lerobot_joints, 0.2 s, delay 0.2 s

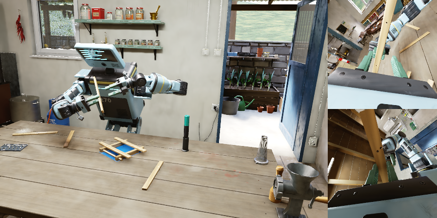R joints 101 6 -64 57 -10 70 35, 538 114 337, -42 83 36, -64 1 -77, 24. L joints 135 71 -86 123 -56 35 -75, 485 159 372, 40 -85 -35, -64 1 -77, 52. Torso joints 363. Base. Camera 1918 852 691, -94 -22 -26, -24 97 3
{"right_j1.pos": 100.6, "right_j2.pos": 5.6, "right_j3.pos": -64.3, "right_j4.pos": 57.2, "right_j5.pos": -9.5, "right_j6.pos": 70.2, "right_j7.pos": 35.4, "right_grip.pos": 22, "left_j1.pos": 135.1, "left_j2.pos": 71.3, "left_j3.pos": -85.9, "left_j4.pos": 123.0, "left_j5.pos": -56.4, "left_j6.pos": 34.7, "left_j7.pos": -75.0, "left_grip.pos": 47, "t1.pos": 363.2, "forward.pos": 0.0, "left.pos": 0.0, "turn_left.pos": 0.0}

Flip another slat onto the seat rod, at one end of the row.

{"right_j1.pos": 99.8, "right_j2.pos": 4.6, "right_j3.pos": -64.2, "right_j4.pos": 55.2, "right_j5.pos": -9.5, "right_j6.pos": 72.3, "right_j7.pos": 34.2, "right_grip.pos": 0, "left_j1.pos": 135.1, "left_j2.pos": 71.4, "left_j3.pos": -85.9, "left_j4.pos": 123.1, "left_j5.pos": -56.4, "left_j6.pos": 34.7, "left_j7.pos": -75.0, "left_grip.pos": 47, "t1.pos": 363.2, "forward.pos": 0.0, "left.pos": 0.3, "turn_left.pos": 0.0}
